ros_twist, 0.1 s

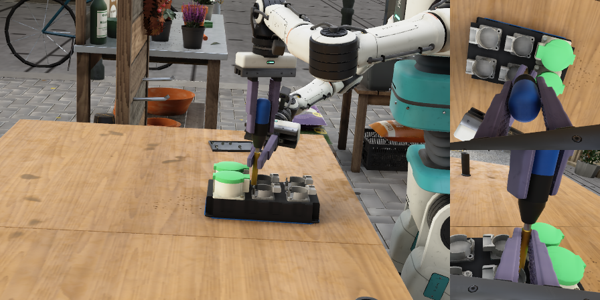R 442 150 872, 19 94 -28, 98 -18 5, 12. L 438 150 954, 2 -1 -100, 88 47 1, 36. Base. Camera 337 1789 1363, 10 -96 -27, -99 -12 6

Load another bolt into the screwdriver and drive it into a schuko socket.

right_twist: {linear: {x: -0.002, y: 0.001, z: -0.001}, angular: {x: 0.07, y: -0.02, z: 0.25}}
right_gripper: {position: 0.000}
left_twist: {linear: {x: 0.000, y: 0.000, z: 0.000}, angular: {x: 0.00, y: 0.00, z: 0.00}}
left_gripper: {position: 0.026}
cmd_vel: {linear: {x: 0.000, y: 0.000}, angular: {z: 0.00}}
